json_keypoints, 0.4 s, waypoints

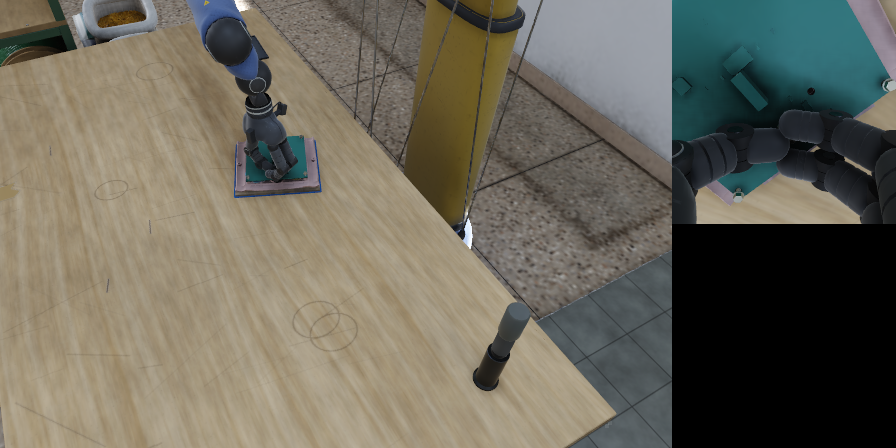R 568 162 799, -4 7 -100, -43 90 9, 0, tips 0 -8 158, 15 6 159, -15 6 159. Base. Camera 895 1080 1696, -32 -58 -75, -88 48 1
{"arm": {"points": [573.1, 152.9, 918.2, 572.4, 152.9, 797.8, 563.8, 170.9, 799.5], "thumb": [0.0, -8.0, 157.6], "index": [15.2, 5.8, 159.2], "middle": [-15.2, 5.7, 159.5]}, "base": [0.0, 0.0, 0.000]}

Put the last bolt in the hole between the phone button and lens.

{"arm": {"points": [572.5, 152.5, 923.7, 571.7, 152.4, 803.3, 563.1, 170.4, 805.0], "thumb": [0.0, -6.0, 156.3], "index": [15.2, 4.9, 158.3], "middle": [-15.2, 4.8, 159.1]}}
